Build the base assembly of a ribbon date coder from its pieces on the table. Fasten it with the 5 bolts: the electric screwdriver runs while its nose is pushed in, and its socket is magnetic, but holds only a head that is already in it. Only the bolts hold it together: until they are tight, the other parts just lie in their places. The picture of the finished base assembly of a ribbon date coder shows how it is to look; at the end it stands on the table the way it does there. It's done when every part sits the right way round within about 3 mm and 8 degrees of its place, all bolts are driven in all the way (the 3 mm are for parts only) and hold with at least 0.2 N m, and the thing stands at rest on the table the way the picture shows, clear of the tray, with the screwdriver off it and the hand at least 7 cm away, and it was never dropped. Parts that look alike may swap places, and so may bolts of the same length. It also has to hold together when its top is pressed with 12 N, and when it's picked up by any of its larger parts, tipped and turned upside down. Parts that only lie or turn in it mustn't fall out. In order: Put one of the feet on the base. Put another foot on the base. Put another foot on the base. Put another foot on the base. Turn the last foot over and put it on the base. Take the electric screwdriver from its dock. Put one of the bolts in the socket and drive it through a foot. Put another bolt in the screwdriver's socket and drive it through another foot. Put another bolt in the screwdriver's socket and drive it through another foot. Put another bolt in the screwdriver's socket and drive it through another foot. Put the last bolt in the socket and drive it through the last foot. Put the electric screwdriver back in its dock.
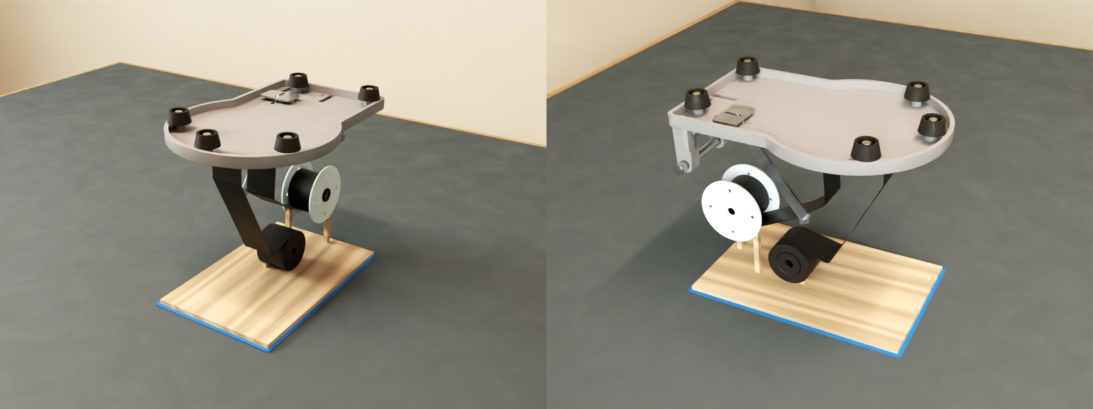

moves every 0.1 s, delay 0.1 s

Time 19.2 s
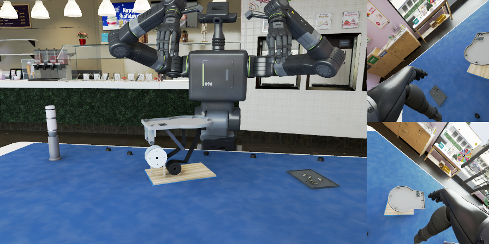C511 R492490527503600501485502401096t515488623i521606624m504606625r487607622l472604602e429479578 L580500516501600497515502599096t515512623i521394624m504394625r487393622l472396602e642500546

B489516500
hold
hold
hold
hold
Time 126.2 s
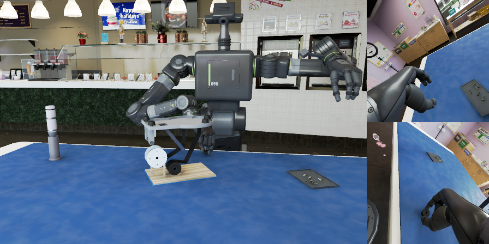C511 R522589546502600503568501427009t515530624i515563626m507545564r490542558l479541553e443562607 L632530495502597476479524595042t515481625i524425626m506425625r490460566l479461560e681507588

R507465490489504479500 L466505503518506520500
R512464485486504475500 L462506506519507521500
R515464483486504473500 L460507508519507522500e490503482
R517465483486503472500 L460508509520507522500
R519467483486504472500 L460508509519506522500
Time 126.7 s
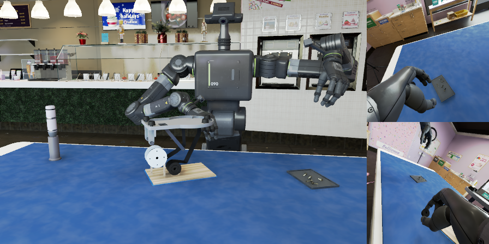C511 R528572539539591484556463426009t515530624i515563626m507545564r490542558l479541552e440562613 L613533499466594508488487598042t515482625i524425626m506425625r490460566l479461560e677510579

R521468483486505472500 L461509510519506523500
R523468484486507472500 L461508510519506523500
R524468484487508472500 L461507510518507524500
R526469485487510473500 L461508510518507524500
R527470485487511474500 L462509510518507525500
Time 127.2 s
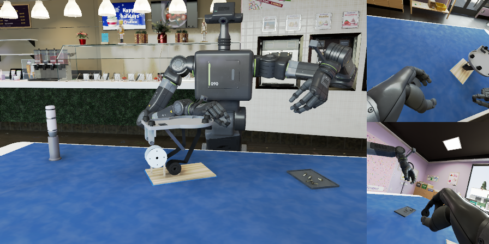C511 R540555530572557461521428434009t515530624i515563626m507545564r490542558l479541552e453574620 L593536505436566540511456589042t515482625i524425626m506425625r490460566l479461560e671515571

R528472486487511474500 L462508510518507525500
R529473485486511474500 L462508511518507525500e484524489
R526478487487510477500 L462508511518507525500
R521483489489508480500 L464507512517507524500
R514488493492506486500 L468504515513505518500
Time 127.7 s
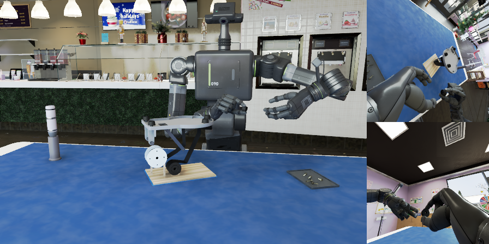C511 R554542523578514439477416451009t515530624i515563626m507545564r490542558l479541552e486586626 L574538510424519562544444570042t515482625i524425626m506425625r490460566l479461560e663527565

R508493496495503491500 L474501517508503510500
R503496499498501495500 L480499517503502504500
L484499515501501501500
R500499501 L489499511
L493499507
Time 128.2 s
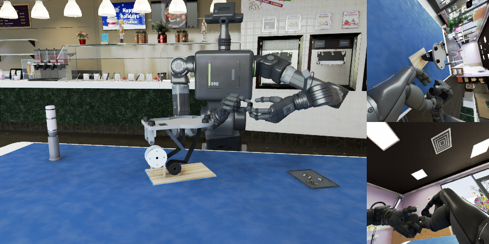C511 R558540521577501436465417457009t515530624i515563626m507545564r490542558l479541552e496586625 L563538517426502567555444562042t515482625i524425626m506425625r490460566l479461560e659535564

hold
hold
L499499501
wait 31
L498499501t500495500i500504500m500503500
Lt500493500i500506500m500505500
Li500506500m500505500
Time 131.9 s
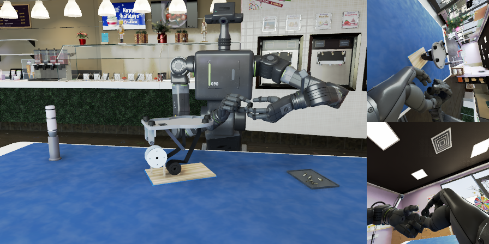C511 R558540521577501436465417457009t515530624i515563626m507545564r490542558l479541552e496586625 L562538518425502567554444562041t515481625i524426626m506425625r490460566l479461560e659535565

Lt500494500i500506500m500505500
Lt500495500i500506500m500505500
Rt502508498 Lt500495500i500506500m500505500
Lt500495500i500506500m500505500
Lt500495500i500506500m500505500
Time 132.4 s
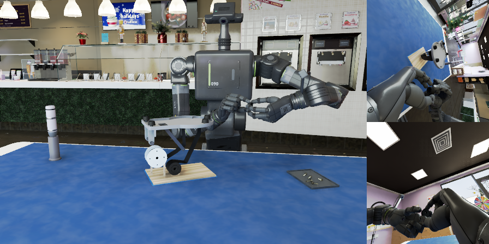C511 R558540521577501436465417457009t515530624i515563626m507545564r490542558l479541552e496586625 L562538518426502567554444562023t515472625i524435626m506433625r490460566l479461560e659535564

Lt500497500i500506500m500505500
Rt500508498 Lt500500499i499502499m500505500
Li499501499m500505500
Lt500495499i499505499m500501500
Lt501489498i499507499m500502499r500499498l500499498
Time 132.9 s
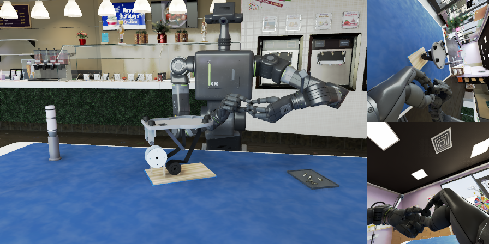C511 R558540521577501436465417457009t516530624i515563626m507545564r490542558l479541552e496586625 L562538518425502567554444562016t515471625i524439626m506440626r490460566l479461560e659535564

Lt501488498m500502498r500500497l501500497
Lt501490498m500503498r500500497l501500497
Li499507498r500500497l500500497
Lr500500497
Lr500500497l500500498
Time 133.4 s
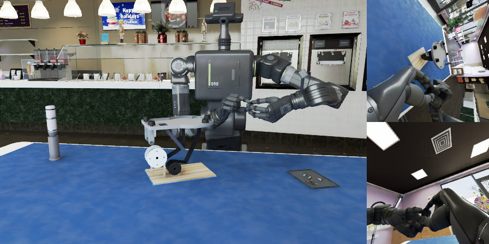C511 R558540521577501436465417457009t515530624i515563626m507545564r490542558l479541552e496586625 L562538518426502567554444562014t515468625i524440627m507439625r490460563l479461557e659535564

Lr500500497l500499498
hold
Lr500499498l500499498
Ll500499499
Lr500499499l500499499
Lr499499499
hold
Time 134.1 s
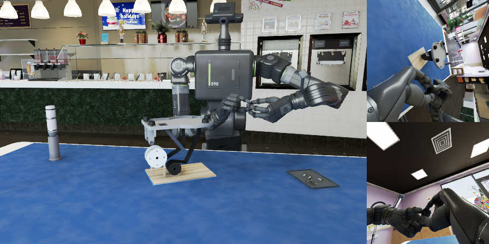C511 R558540521577501436465417457009t515530624i515563626m507545564r490542558l479541552e496586625 L562538518425502567554444562014t515469625i525440626m507439625r490459558l478459553e659535564

Lr500499499
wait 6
Rt500504499i501495499
Rt500501500i500499500
Rt500499500i500501500
Rt500499500i500502500 Lt502491498
Rt500498500i500502500 Lm499504498
Rt500498500i499503500
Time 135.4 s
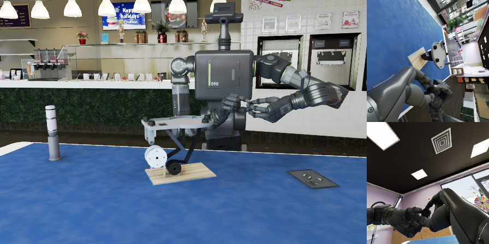C511 R558540521577501436465417457011t515528625i515564626m507545564r490542558l479541552e496586625 L562538518426502567554444562014t515469625i525441626m507439625r490458557l478459552e659535564

Rt500493500i500508500m500499503r500500502l500500502
Rt500494500m500499505r500500504l500499504
Rt500496500m500500505r500499503
Rm500500506r500500502l500500503
Rm500500505r500500502l500500502
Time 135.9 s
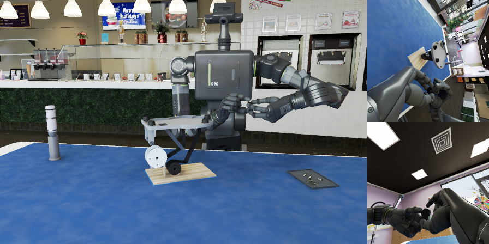C511 R558540521577501436465417457021t515522625i515572626m507544568r490542560l478540555e496586625 L562538518426502567554444562013t515469625i525441626m506440625r490458557l478459552e659535564

Rr500500502
R497499503t500497500i500503500r500500502l500500501 L501498499499500499500
R492501507r500500502l500500501 L503497495496500496500
R483505513 L500493492492499491500t501491497
R471511520 L490489493487499484500
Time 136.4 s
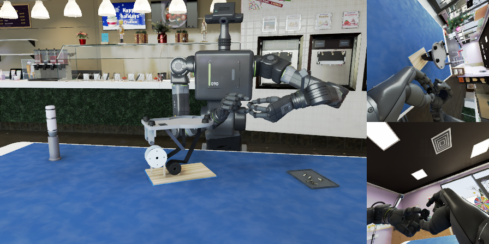C511 R557540522577501436465417457024t515520625i515574626m507544574r490541563l478540558e495586626 L562538518426503567554444563013t515469625i525441626m506440625r490458557l478459552e659534564

R461515524501501501500r500499502l501499501 L476484496483500479500
R455518524504503502500 L464483500481500476500
R453518522506504503500r500499501 L457485502480500475500t501491498e475466470
R450518519509505504500 L454487503480500475500
R450516516510506505500 L453490504480500476500
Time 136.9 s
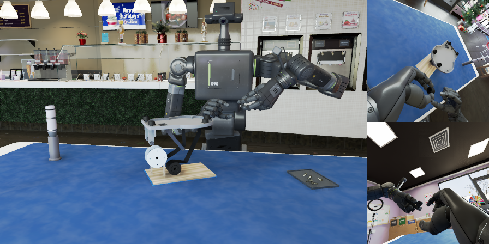C511 R538548532574506434466418454026t515518625i515575626m507544574r490540566l479539559e479585641 L551534515435547559534448578013t515469624i525441626m506440625r490458557l478459552e652522553

R448515513511507505500 L452492503479500476500
R448513510512507506500 L453493503478500477500
R447511508512507506500 L454495502477499477500
R447510506512507507500 L454498502476499477500
R447509503512507507500 L454501501476499477500e432465490
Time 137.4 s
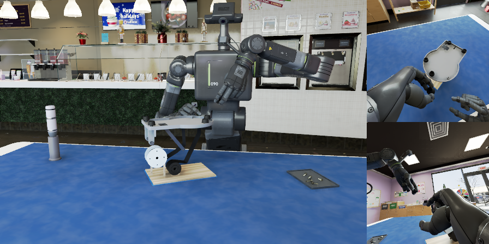C511 R515555538567524429468424444026t515518625i515575626m507544574r490540566l479539559e468579657 L531532515459583539518465592013t515469625i525441626m506440625r490458557l478459552e628505539

R447507501513508507500 L458506501478500478500
R446505501513509507500 L465511501481500481500
R447503500513509508500 L476514501485500485500
R448503498514509508500 L488514501489499490500
R448502496514509508500 L496511500494499494500m501503499
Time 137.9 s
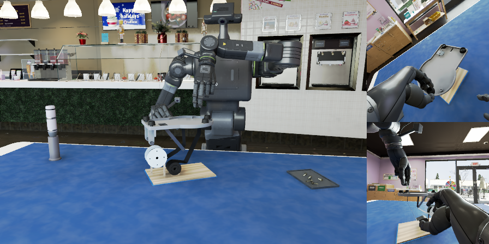C511 R484560539552549430469434431026t515518625i515576626m507544574r490540566l479539559e459574663 L511538514496600503509497600013t515469625i525441626m506440625r490458557l478459552e598493536

R447500495515510509500 L500506500i498506498
R446499494516510510500
R447498493516511510500 L501500501500501500500
R448498493516511510500
R448497493518512511500
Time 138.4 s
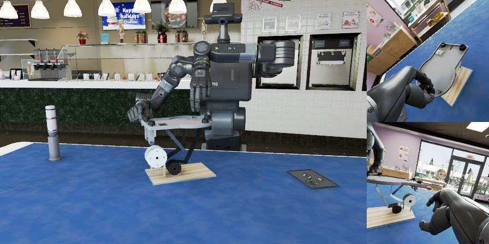C511 R457561536532573439466449421026t515518625i515576626m507544574r490540566l479539559e447569656 L510541513501600498509502600013t514469625i524441626m507439625r490458557l478459552e594493537

R449496493519512511500
R450495493519513512500
R454495494519513512500
R461495496518512512500
R472496497516510510500
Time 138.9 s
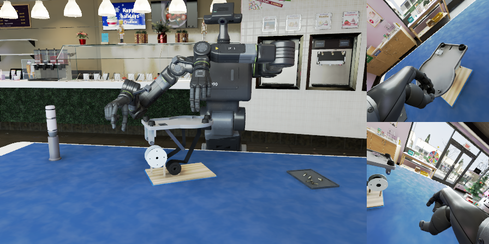C511 R431560533505592461457467416026t515518625i515576626m507544574r490540566l479539559e433559642 L509541513502600498509502600013t514469625i524441626m507439625r490458557l478459552e594493537

R484497499511508508500
R494497500507505505500
Lm499503499
hold
hold
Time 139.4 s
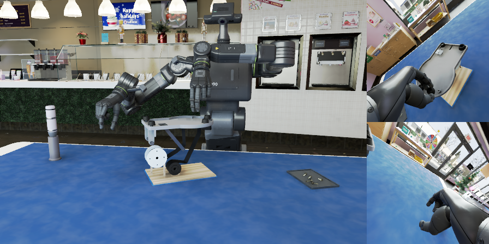C511 R423559532491597478451476416026t515518625i515576626m507544574r490540566l479539559e428553633 L510541513502600498509502600013t514469625i524441626m507439625r490458557l478459552e594493537

hold
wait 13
L499500501
L494502502
L491504503
L491506503
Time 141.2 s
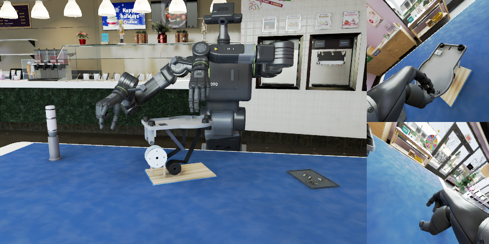C511 R423559532491597478451476416026t515518625i515576626m507544574r490540566l479539559e428553633 L508542514501600498509502600013t514469625i524441626m506440625r490458557l478459552e593493537

L495506502
L498506502
L500505501e497500501
L501504501
L501502501
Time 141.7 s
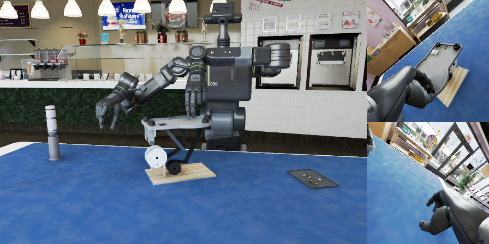C511 R423559532491597478451476416026t515518625i515576626m507544574r490540566l479539559e428553633 L505545514502600498509502600013t514469625i524441626m506440625r490458557l478459552e590495537

hold
hold
hold
hold
hold
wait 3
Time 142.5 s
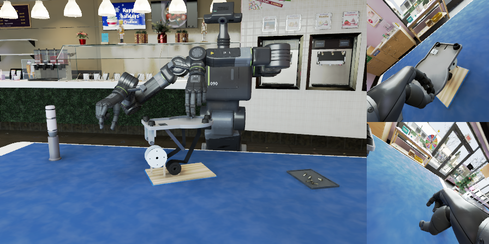C511 R423559532491597478451476416026t515518625i515576626m507544574r490540566l479539559e428553633 L505546514502600498509502600013t514469625i524441626m506440625r490458557l478459552e590495537

hold
hold
hold
Li499506498
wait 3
Lt501493498i499505498
Lt500497499i500502499m500501499
Lt500501500i500499500m500499500
Lt500501500
Lt500501500i499498500m500498500
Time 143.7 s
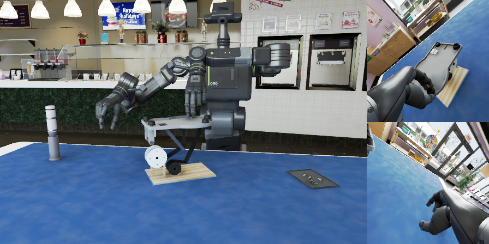C511 R423559532491597478451476416026t515518625i515576626m507544574r490540566l479539559e428553633 L505546514502600498509502600016t514470625i525440626m506439625r490458557l478459552e590495537

Lt500502500i500498500m500497500
Lt501504500i500495500m500495500
Lt501509499i500489499m500490500r500501502l500500502
Li499489499r500502506l500500503
Lt500504500l500501504
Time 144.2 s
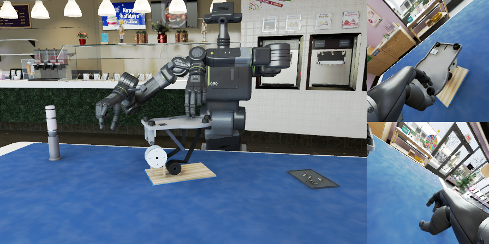C511 R423559532491597478451476416026t515518625i515576626m507544574r490540566l479539559e428553633 L505546514502600498509502600030t515476624i524432626m506431625r490459558l478459553e590495537

Lt500501500i500498500r500500504l500500503
Lr500499503l501502503
Lr500500502l501501503
Lr500500502
hold
Lr500500501
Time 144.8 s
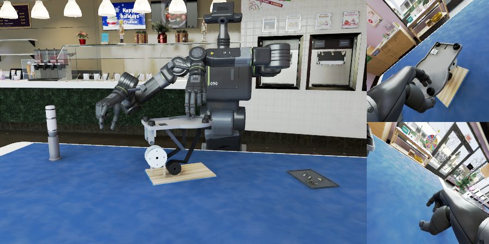C511 R423559532491597478451476416026t515518625i515576626m507544574r490540566l479539559e428553633 L505546514502600498509502600036t515479624i524428625m506427625r490459566l479461559e590495537

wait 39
R499499500501500502500t500495500i500505500 L502497501
R496499500503499506500t500489500i500511500 L502494501
R491499499506499512500t500484500i500516500 L503487500
R486500499509498519500t500482500i500517500 L504479500
R481500498512497524500t500486500i500513500 L516476498498500500500
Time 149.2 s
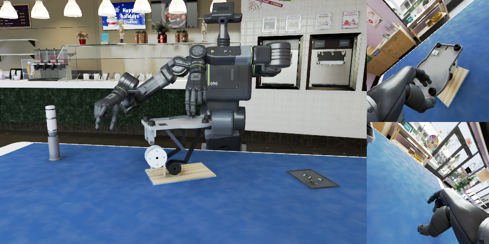C511 R420559532480597483455476414046t515506625i515589626m507544574r490540566l479539559e427551632 L506543514502600498509502600036t515479624i524428625m506427625r490460566l479461559e590494537

R478500499513497527500 L534481497496501500500
R476499499514497529500 L549489495496502501500e548493497
R476499500514497529500 L555495494496502501500
R475499500514497529500 L555500493496502500500
R475501500514497528500 L553504494496502500500
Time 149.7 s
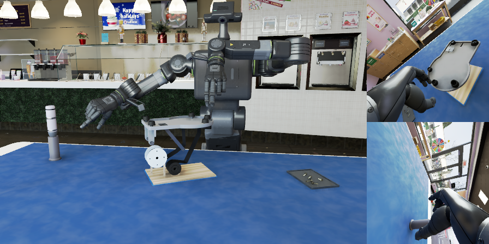C511 R407558531438578501471478407062t515494625i515599626m507544574r490540566l479539559e424545627 L525536512500600491511509599036t515479624i524428625m506427625r490460566l479461559e608490537

R475501499514497529500 L552504493496502500500e553504508
R475500500514497529500 L553505494497502500500
R476500500514497528500 L553505494497502500500
R475498500514497528500 L553504494496502501500
R476500500513497527500 L553506494496502501500e553508525
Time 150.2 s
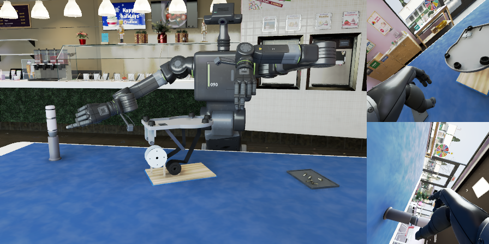C511 R394558530408538511484490402062t515494625i515599626m507544574r490540566l479539559e422544625 L551539508500599485515515598036t515479624i524428625m506427625r490460566l479461559e635493542

R476500500512497524500 L554507494496502501500
R479500501509498518500 L554506494496502501500
R484500502506499512500 L553507495496502501500
R491500502503499506500 L550506496495502501500e543509539
R496499502e499495501 L545505496495502501500
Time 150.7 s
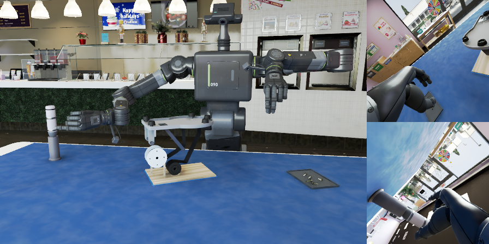C511 R384558530401506512488501401062t515494625i515599626m507544574r490540566l479539559e422543626 L574542506498598478518522596036t515479624i524428625m506427625r490460566l479461559e660499558

L534503497496502501500
L523500498497502501500
R501502500500500500500 L514502500
L506500499499500500500
hold
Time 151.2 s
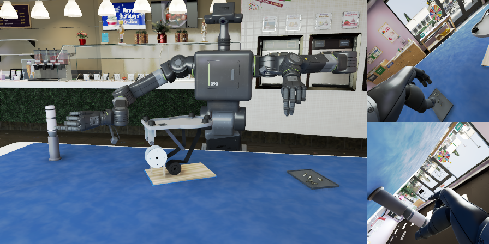C511 R383558530401503511489501401062t515494625i515599626m507544574r490540566l479539559e422542626 L590544504496596472521528594036t515479624i524428625m506427625r490460566l479461559e672501572

hold
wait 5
Rm500500501
Rt500498499i501502499m499501508r500499504l500500501
Rt500496499i503504499m498507530r500499521l501497511
Rt500494499i505506499m498534547r497522548l499507536
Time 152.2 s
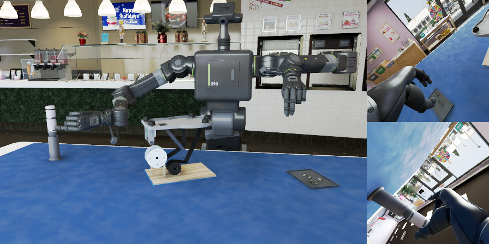C511 R383558530401503511489501401062t515494625i515599626m506544576r490540567l479539560e422542626 L590544504496596472520528594036t515479624i524428625m506427625r490460566l479461559e673501572

Ri505507498m498554540r497552551l494538547
Rt500497499m499549520r496563532l491565530
Rm500528504r500546508l494553508
Ri500501500m500515500l498529494
Rr501508498l500511495
